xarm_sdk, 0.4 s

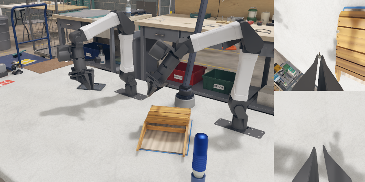R 332 -307 124, 17 35 -92, 97 8 21, 14. L 252 -27 137, 42 -42 -81, -9 86 -50, 6. Camera 1151 657 618, -71 -59 -38, -64 77 -2
right.set_servo_cartesian([332.2, -306.6, 124.1, 166.8, -19.2, 99.3])
right.set_gripper_position(164)
left.set_servo_cartesian([251.7, -26.7, 137.3, -148.3, 18.7, -162.6])
left.set_gripper_position(69)

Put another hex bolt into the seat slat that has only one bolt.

right.set_servo_cartesian([315.4, -392.7, 102.6, 169.3, -14.3, 83.4])
right.set_gripper_position(142)
left.set_servo_cartesian([223.2, 45.7, 125.4, -163.9, 13.8, -171.8])
left.set_gripper_position(23)
